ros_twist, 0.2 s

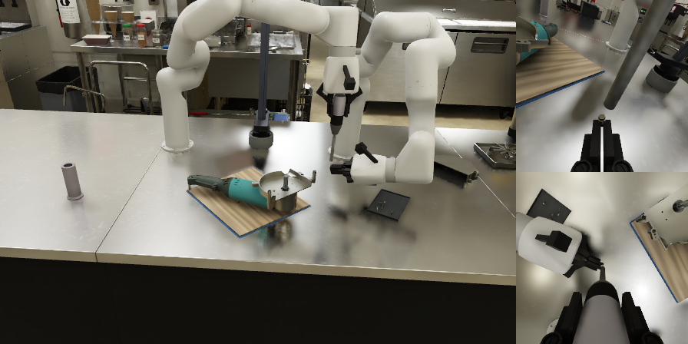R 331 240 279, 18 3 -98, 13 -99 0, 38. L 332 265 74, -32 -93 -20, -91 24 34, 2. Camera 1468 48 674, -88 -3 -48, -5 100 3

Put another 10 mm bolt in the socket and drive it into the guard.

right_twist: {linear: {x: 0.000, y: 0.000, z: 0.000}, angular: {x: 0.00, y: 0.00, z: 0.00}}
right_gripper: {position: 0.000}
left_twist: {linear: {x: 0.000, y: -0.006, z: 0.022}, angular: {x: 0.00, y: 0.00, z: 0.00}}
left_gripper: {position: 0.000}
